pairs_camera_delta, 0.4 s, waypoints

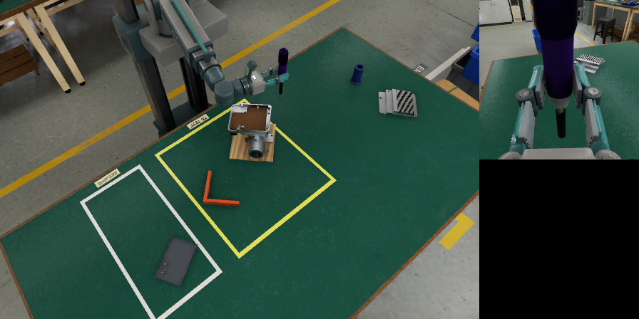R 154 -315 1299, 92 -36 18, 40 76 -52, 29. Base. Camera 1185, -5 -55 -84

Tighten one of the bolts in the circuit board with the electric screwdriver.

position x=-80 y=+49 z=-18 rotation rx=+0.0 ry=+0.1 rz=-0.1 grip=-29
